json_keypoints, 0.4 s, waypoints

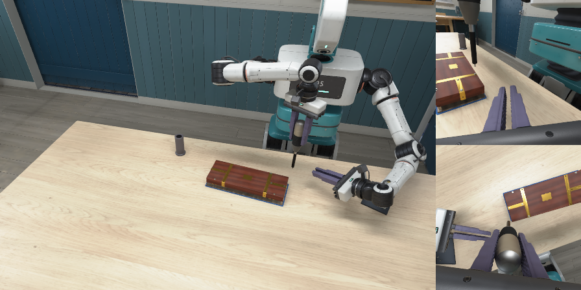R 396 -50 259, -1 1 -100, -53 -85 -1, 37. L 371 48 92, -62 -72 -32, -79 57 23, 9. Base. Camera 1331 -130 938, -76 -17 -62, -22 97 0
{"right": {"points": [396.8, -51.9, 378.6, 410.7, -26.1, 258.8, 380.7, -74.6, 258.4]}, "left": {"points": [445.4, 134.2, 131.2, 360.0, 56.3, 95.8, 382.9, 39.6, 89.1]}, "base": [0.0, 0.0, 0.000]}

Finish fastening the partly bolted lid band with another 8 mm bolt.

{"right": {"points": [457.2, -119.2, 361.1, 462.2, -110.5, 241.1, 449.9, -126.2, 241.1]}, "left": {"points": [434.6, 159.0, 154.9, 352.9, 82.0, 109.6, 377.1, 72.6, 92.5]}, "base": [-0.1, 0.0, 0.000]}
